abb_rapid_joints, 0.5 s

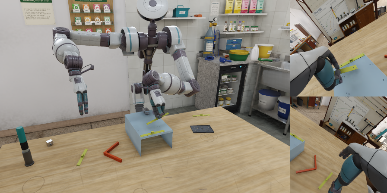R joints 38 99 -36 108 82 -39 20, 582 -605 309, 0 0 -100, 100 0 0, 119, tips 21 -13 152, 30 130 154, 6 130 154. L joints 59 3 -61 100 2 -102 67, 655 -191 196, 8 0 -100, -99 -12 -8, 0, tips 24 -47 133, 27 -70 135, 9 -56 78. Torso joints 530. Base. Camera 1628 -609 752, -88 31 -37, 33 94 -1
T_ROB_R: MoveAbsJ [37.5,99.1,-35.6,108.0,81.6,-39.4,20.2], vmax, fine, tool0;
T_ROB_R: g_MoveTo 119.0;
T_ROB_R: Set_thumb [21.3,-13.5,151.9];
T_ROB_R: Set_index [30.0,129.6,153.6];
T_ROB_R: Set_middle [5.7,130.2,154.5];
T_ROB_L: MoveAbsJ [59.1,2.9,-61.1,99.6,1.6,-101.9,66.7], vmax, fine, tool0;
T_ROB_L: g_MoveTo 0.0;
T_ROB_L: Set_thumb [24.4,-46.8,132.7];
T_ROB_L: Set_index [27.3,-69.7,134.7];
T_ROB_L: Set_middle [8.9,-56.0,78.3];
Set_torso [529.7];
Set_base [0.0,0.0,0.0];

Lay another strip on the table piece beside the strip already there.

T_ROB_R: MoveAbsJ [37.5,99.1,-35.7,108.0,81.7,-39.2,20.1], vmax, fine, tool0;
T_ROB_R: Set_index [30.0,129.5,153.6];
T_ROB_L: MoveAbsJ [63.3,-1.9,-68.8,90.1,2.5,-100.5,77.3], vmax, fine, tool0;
T_ROB_L: Set_thumb [26.0,-53.7,129.5];
T_ROB_L: Set_index [28.2,-64.1,131.9];
T_ROB_L: Set_middle [8.9,-56.0,78.2];
